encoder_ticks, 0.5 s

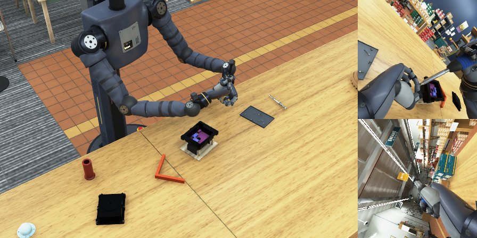R joints 38 -2 -24 68 126 -42 14, 616 97 345, -28 80 53, 94 33 1, 0, tips 69 93 80, 21 37 75, 5 29 65, -11 28 64, -28 40 74. L joints 18 20 -7 89 79 -58 38, 586 118 135, -4 -98 -20, -96 -1 28, 0, tips 19 -41 106, 19 -53 107, 7 -45 62, -10 -43 56, -22 -41 51. Torso joints 680. Base. Camera 1418 -1171 1415, -48 56 -67, 76 65 -1
2482,2025,1772,2826,3477,1565,2205,0,69,93,80,21,37,75,5,29,65,-11,28,64,-28,40,74,2254,2278,1968,3056,2943,1386,2475,0,19,-41,106,19,-53,107,7,-45,62,-10,-43,56,-22,-41,51,680,0,0,2048

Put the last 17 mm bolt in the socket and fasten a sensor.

2483,2027,1771,2829,3475,1566,2207,0,64,95,79,21,37,70,5,31,59,-11,30,59,-28,40,72,2275,2281,1964,3031,2973,1352,2462,0,19,-44,104,20,-49,105,7,-45,62,-10,-43,56,-21,-41,51,680,0,0,2048
